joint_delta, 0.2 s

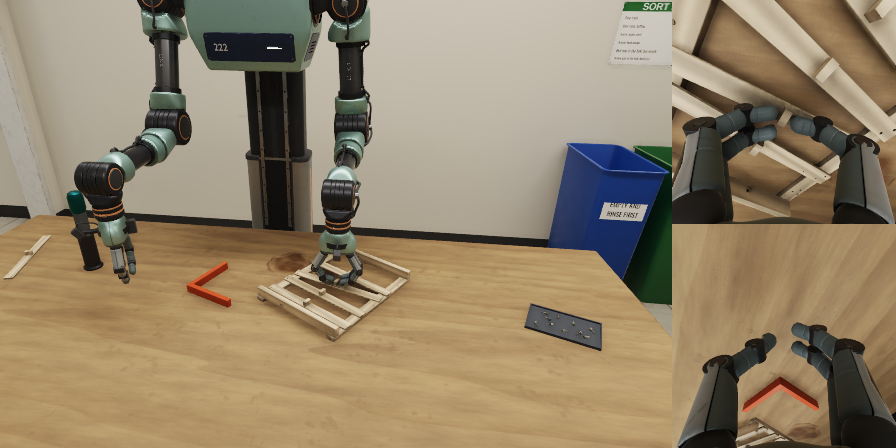R joints 9 -1 80 0 -90 155, 458 -228 69, -3 1 -100, -90 -43 2, 16, tips 0 -17 145, 12 16 147, -12 16 147. L joints -11 3 92 3 -80 93, 345 254 15, 1 0 -100, 5 -100 0, 13, tips 0 15 130, 12 -15 130, -12 -15 130. Torso joints 864. Base. Camera 1240 361 605, -90 -11 -43, -13 99 1

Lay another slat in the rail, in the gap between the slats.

R500500500500500500501t500499500i500499501m500500500 L500500500500500500491t500496500i500505500m500505500 B500500500
